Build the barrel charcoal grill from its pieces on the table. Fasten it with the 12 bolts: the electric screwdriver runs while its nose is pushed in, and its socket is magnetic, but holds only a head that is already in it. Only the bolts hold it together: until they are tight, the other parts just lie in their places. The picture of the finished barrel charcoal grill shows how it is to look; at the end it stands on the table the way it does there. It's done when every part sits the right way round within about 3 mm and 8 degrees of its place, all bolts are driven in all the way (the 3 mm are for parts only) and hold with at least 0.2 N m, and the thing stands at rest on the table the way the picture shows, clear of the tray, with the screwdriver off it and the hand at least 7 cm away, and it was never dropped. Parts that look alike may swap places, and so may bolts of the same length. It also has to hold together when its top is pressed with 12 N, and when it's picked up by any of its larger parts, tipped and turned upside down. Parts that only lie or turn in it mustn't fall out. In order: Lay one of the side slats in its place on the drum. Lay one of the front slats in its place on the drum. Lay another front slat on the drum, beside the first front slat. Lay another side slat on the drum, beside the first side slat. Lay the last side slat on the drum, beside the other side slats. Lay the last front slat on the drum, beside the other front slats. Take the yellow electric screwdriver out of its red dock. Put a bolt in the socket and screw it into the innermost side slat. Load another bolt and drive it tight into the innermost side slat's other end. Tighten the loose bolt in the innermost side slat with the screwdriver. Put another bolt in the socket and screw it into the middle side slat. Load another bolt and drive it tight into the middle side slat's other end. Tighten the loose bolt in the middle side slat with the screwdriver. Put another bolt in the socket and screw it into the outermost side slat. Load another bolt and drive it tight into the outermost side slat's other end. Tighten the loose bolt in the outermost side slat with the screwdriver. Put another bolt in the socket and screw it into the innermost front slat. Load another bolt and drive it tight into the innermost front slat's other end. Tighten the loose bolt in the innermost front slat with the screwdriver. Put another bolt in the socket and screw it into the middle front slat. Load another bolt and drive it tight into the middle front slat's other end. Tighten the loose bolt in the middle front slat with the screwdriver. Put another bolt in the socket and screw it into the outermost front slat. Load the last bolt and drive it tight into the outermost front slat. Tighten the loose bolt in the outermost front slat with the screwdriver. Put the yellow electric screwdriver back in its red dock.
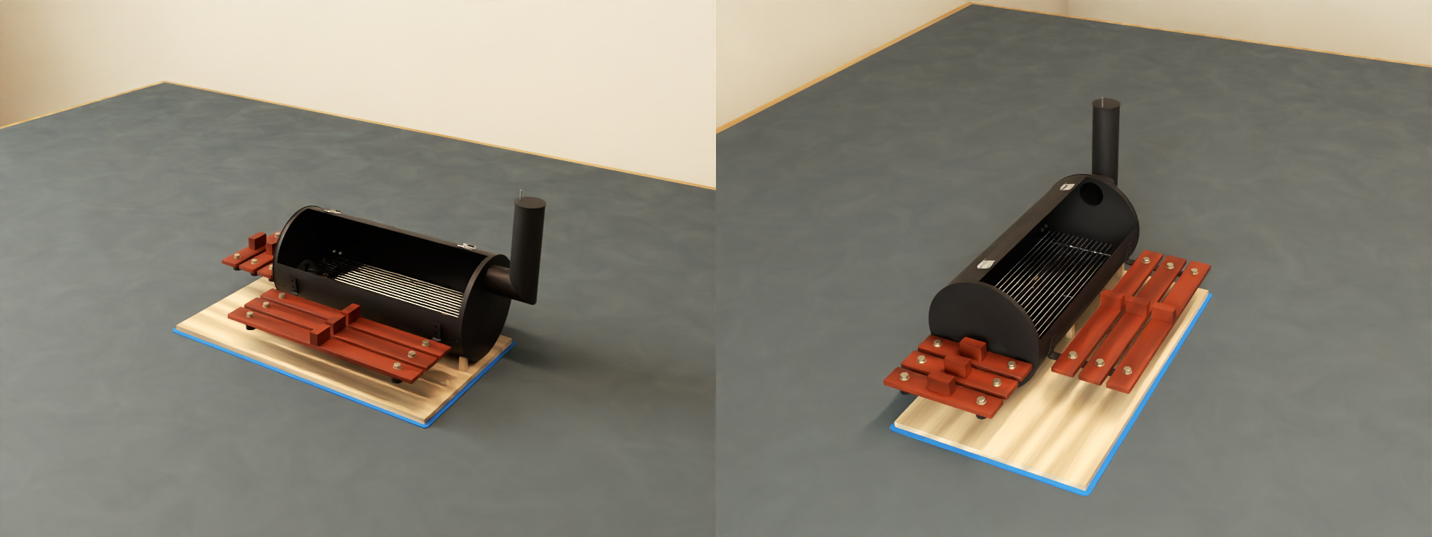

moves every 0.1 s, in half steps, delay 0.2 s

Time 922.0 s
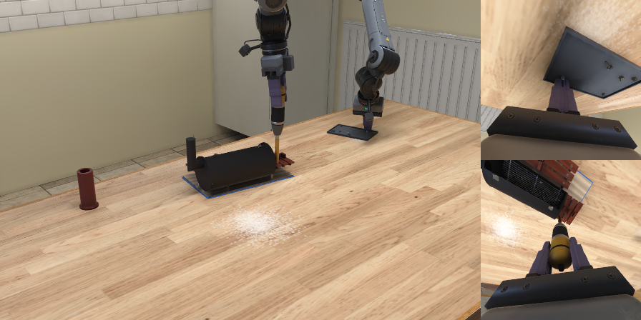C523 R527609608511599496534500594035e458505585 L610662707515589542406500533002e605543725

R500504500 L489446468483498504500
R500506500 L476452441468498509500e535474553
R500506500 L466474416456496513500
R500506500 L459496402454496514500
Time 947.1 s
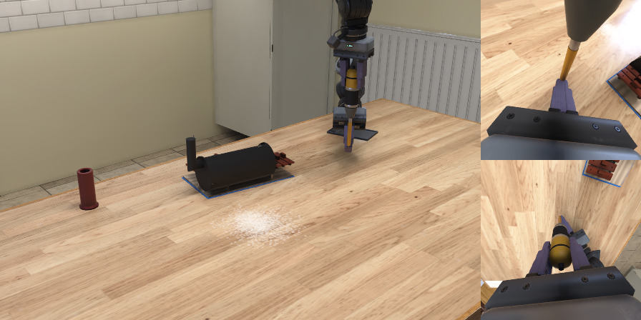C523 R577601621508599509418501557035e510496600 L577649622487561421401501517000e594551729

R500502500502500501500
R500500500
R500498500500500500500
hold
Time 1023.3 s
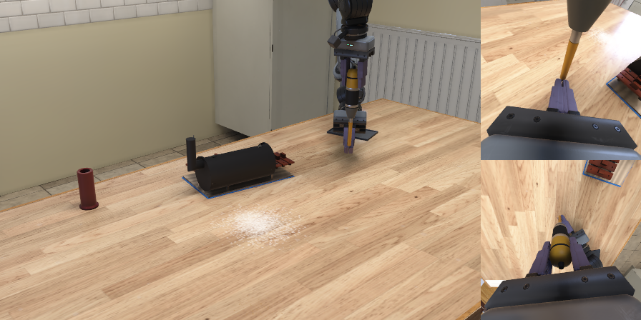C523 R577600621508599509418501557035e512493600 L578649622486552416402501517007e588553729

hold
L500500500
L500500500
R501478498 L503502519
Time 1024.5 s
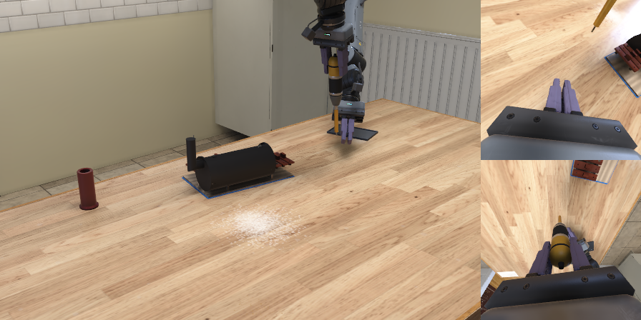C523 R556592617520596520426501567035e481489584 L580652652487575435401490508008e602548752

R400496476488516515500 L508500585552486505500e518482515
R413512481487512516500 L507500586552484505500
R433532484488508515500 L506496588552482503500
R463538490492506510500 L509492592553482502500
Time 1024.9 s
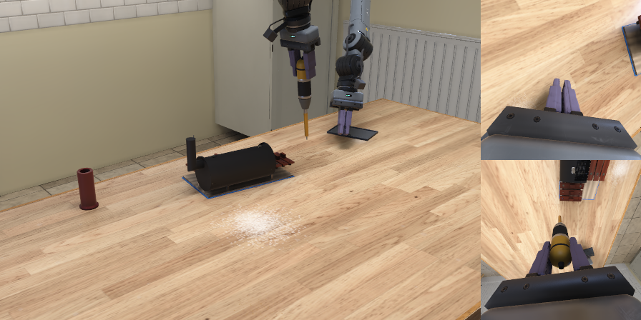C523 R537592612515598512434501575035e468487582 L581652669488592462401485494008e607543756

R486532497 L509490592552484499500
R501518498 L508492595551484496500
R500510500 L507498602551482496500
L505516590542486497500
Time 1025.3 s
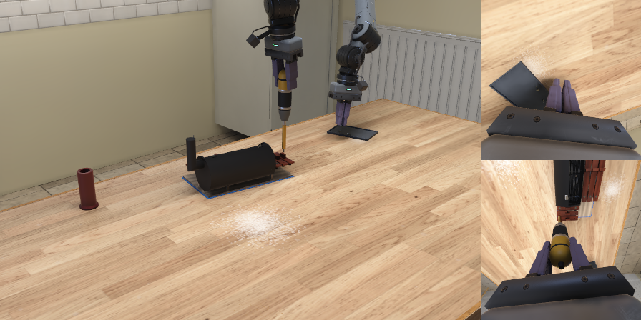C523 R531600611510599507436501577035e468491582 L582650693491600502404492475008e608543754

R500500500 L503536568527490496500
L502542539516494498500
L501534513
L501522498
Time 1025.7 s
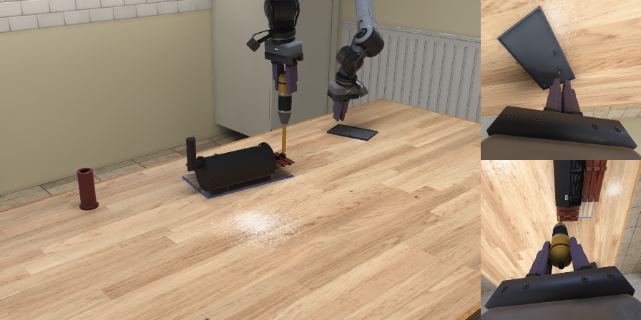C523 R531601611510599507436501577035e468491582 L583655708492597523406500466008e605545751

L501514498
hold
hold
hold
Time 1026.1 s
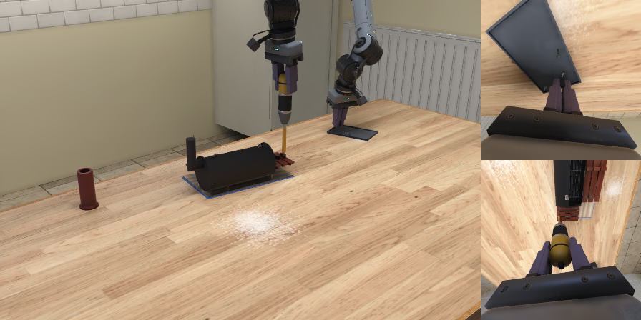C523 R531601611510599507436501577035e468491582 L583659708492597524406501466008e603546750

L500500500
hold
hold
hold
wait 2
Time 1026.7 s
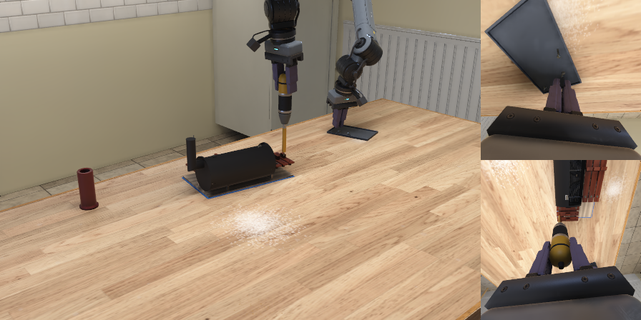C523 R531601611510599507436501577035e468491582 L583659708492597524406501466008e603546750

hold
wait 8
R500500500
R500508500e506500500
R499514502
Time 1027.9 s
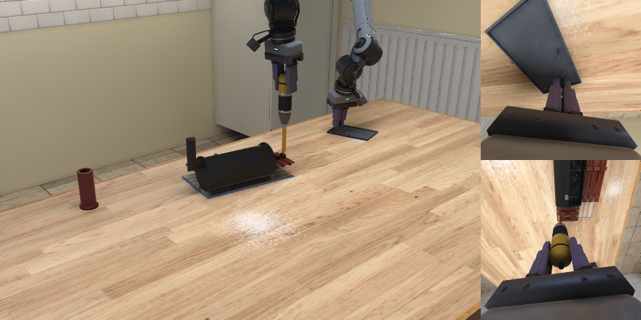C523 R531601611510599507436501577035e468491582 L583659708492597524406501466008e603546750

R499514502
R500512500
R500508500
R500506500
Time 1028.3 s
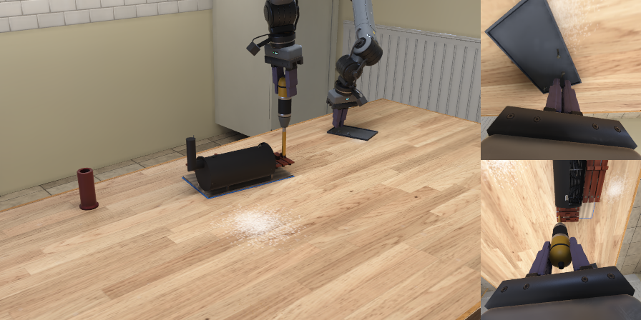C523 R530604611510599507436501577035e469493582 L583659708492597524406501466008e604547750

R500504500
R500502500
R501502498
hold
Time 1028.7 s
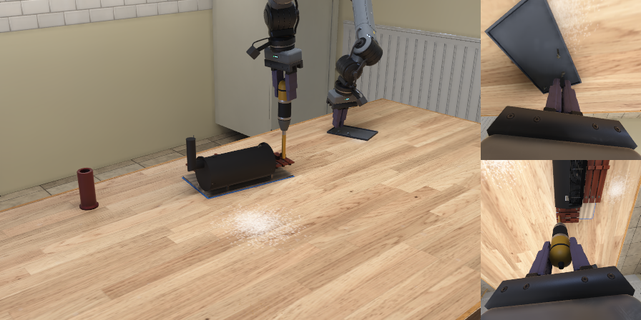C523 R530606611510599507436501577035e470494583 L583659708492597524406501466008e604547750

R500502500
hold
hold
hold
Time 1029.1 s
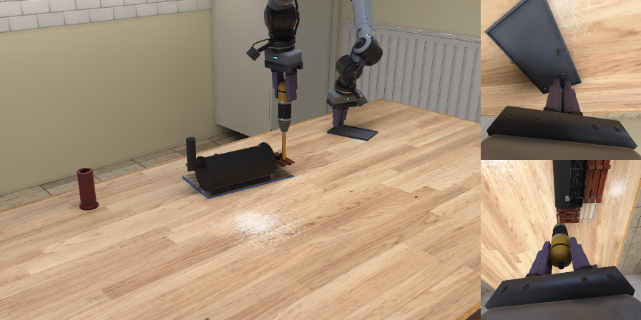C523 R530607611510599507436501577035e470494583 L583659708492597524406501466008e604547750

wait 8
R500500500
R498502499
R498504499
hold
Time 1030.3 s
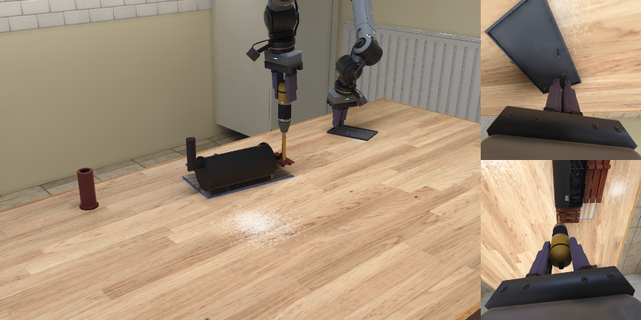C523 R530607611510599507436501577035e470494583 L583659708492597524406501466008e604547750

R500500500
hold
hold
hold
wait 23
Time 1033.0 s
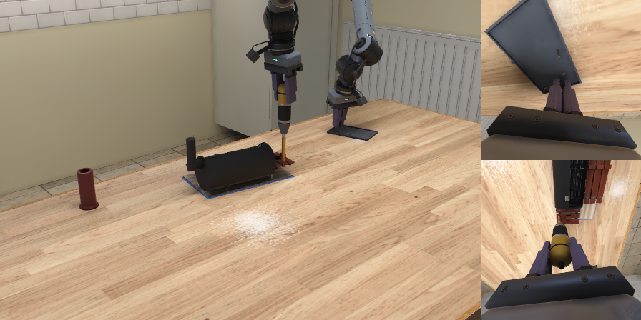C523 R530608611510599507436501577035e470495583 L583659708492597524406501466008e604547750

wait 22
L500504500
R499500502 L500510500
L498512499
R498500499 L500512500
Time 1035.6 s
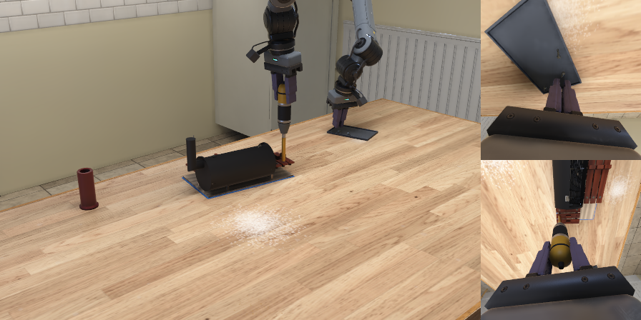C523 R530608611510599507436501577035e470495583 L583660708492597524406501466008e603547750

R497500497 L502510501
R500500496 L500508500
R503500497 L500506500
R504498500 L500504500500500500492
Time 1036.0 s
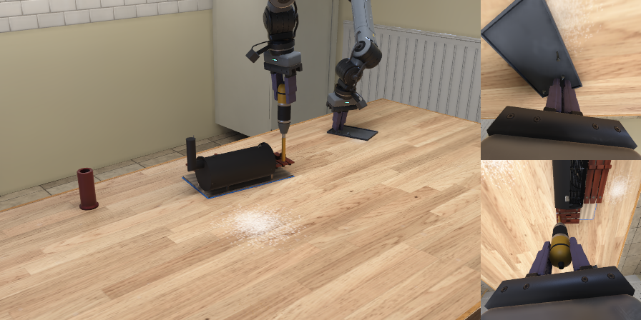C523 R530608611510599508436501577035e469495583 L583663708492597524406501466008e602548749

R504500501
R501500503
hold
R497500503
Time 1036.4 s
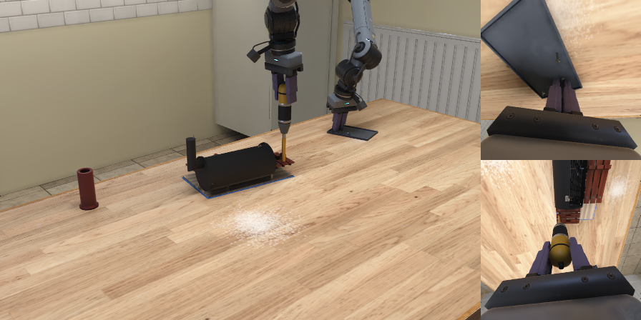C523 R531608611509599507436500577035e470495583 L583663708492597524406501466008e602548748

R497498501
R500498500
R501498498
hold
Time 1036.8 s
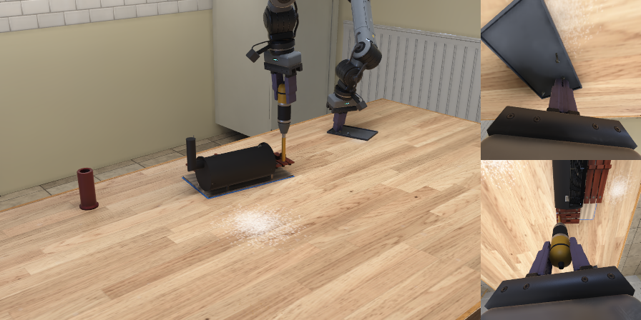C523 R530608611510599507436501577035e470495583 L583663708492597524406500466001e602548748

hold
hold
hold
hold
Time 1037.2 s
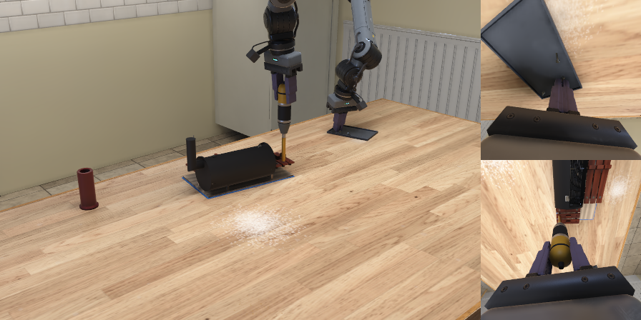C523 R530608611510599507436501577035e470495583 L583663708492597524406501466002e602548748

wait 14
R500500500 L499484502
L500462500
R500502500 L499448476493502502500
R500504500 L498446445482506502500
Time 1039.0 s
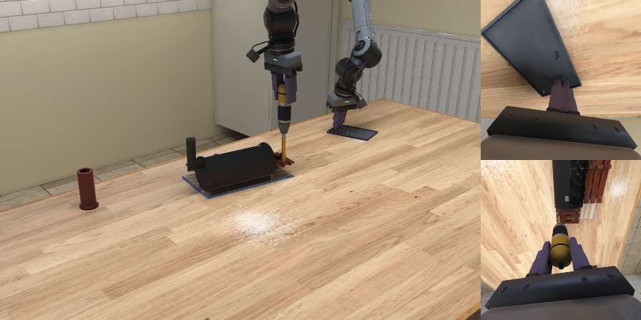C523 R530608611510599507436501577035e470495583 L583659708492597524406501466002e604547750

R500506500 L495464421469510503500
R500508500 L490490404457514507500
L490502399450516506500
L493506398447516503500
